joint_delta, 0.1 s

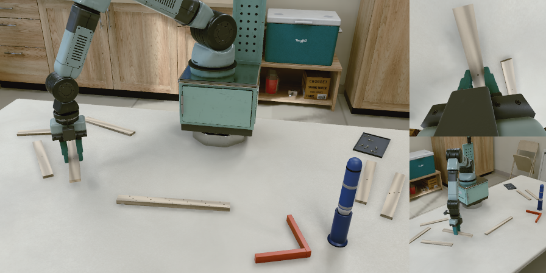R joints 49 55 1 99 -3 26 -72, 336 -398 60, 0 0 -100, 46 -89 0, 30. Camera 1276 149 682, -87 -14 -47, -16 99 1

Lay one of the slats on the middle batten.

R429475484544529481583471
